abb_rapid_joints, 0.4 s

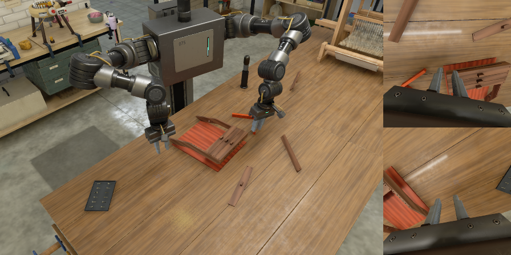R joints 119 49 -127 125 -68 8 -18, 431 -339 152, 0 0 -100, 0 -100 0, 30. L joints 108 14 -120 97 -55 19 -6, 520 90 128, -7 -14 -99, -1 -99 14, 24. Torso joints 680. Base. Camera 1226 -648 1008, -65 37 -66, 51 86 -3
T_ROB_R: MoveAbsJ [119.2,48.6,-126.8,125.0,-67.9,7.6,-18.2], vmax, fine, tool0;
T_ROB_R: g_MoveTo 29.6;
T_ROB_L: MoveAbsJ [107.8,13.7,-119.9,97.3,-54.7,18.6,-6.2], vmax, fine, tool0;
T_ROB_L: g_MoveTo 23.6;
Set_torso [679.6];
Set_base [0.0,0.0,0.0];

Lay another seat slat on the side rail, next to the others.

T_ROB_L: MoveAbsJ [108.3,23.0,-127.4,88.9,-49.7,28.2,-34.4], vmax, fine, tool0;
Set_base [0.1,0.0,0.0];
